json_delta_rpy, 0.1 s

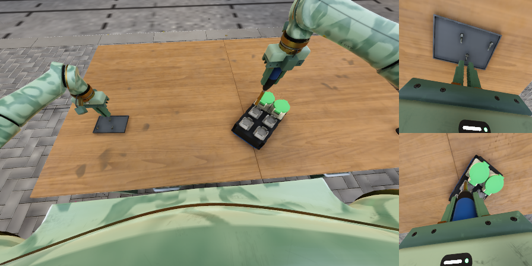R 513 -300 211, 2 0 -100, 0 -100 0, 36. L 544 398 46, -1 0 -100, 5 100 0, 9. Base. Camera 143 -6 560, 45 -4 -89, -9 -100 0

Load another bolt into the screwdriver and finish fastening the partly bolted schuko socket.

{"right": {"position": {"x": -0.2, "y": 0.0, "z": -2.0}, "grip": 0.24}, "left": {"grip": 0.09}}
